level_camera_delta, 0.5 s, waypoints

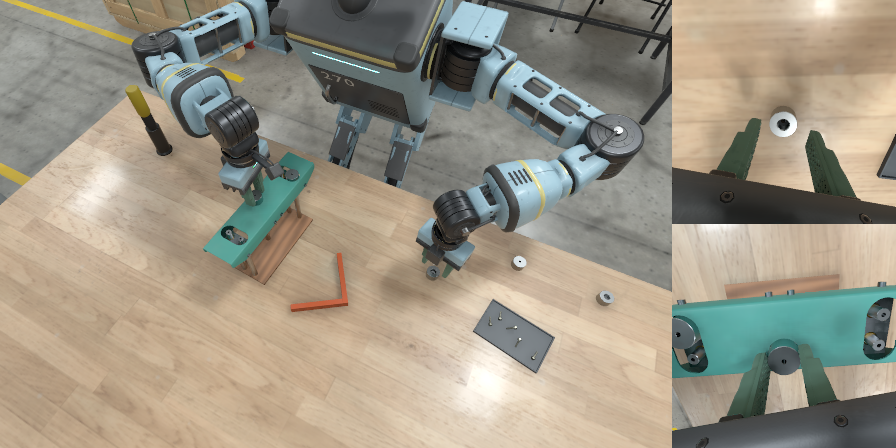R -193 706 537, 0 100 0, -39 0 -92, 30. L 214 850 433, 0 100 0, 74 -1 -67, 46. Base. Camera 901, -2 84 54, 100 2 0

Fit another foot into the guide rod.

R500505500500500500485 L500500500 B500500500
